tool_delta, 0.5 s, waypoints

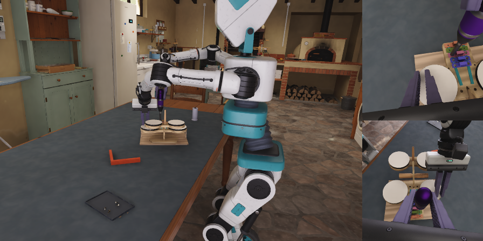R -107 320 1482, -5 79 -61, -100 -1 8, 35. L -187 457 1428, -5 86 50, 99 0 11, 12. Base. Camera 1311, 1 29 96, 100 -4 0

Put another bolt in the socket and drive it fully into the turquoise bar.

R495501507501500500490 L496501505500499500501 B500500500
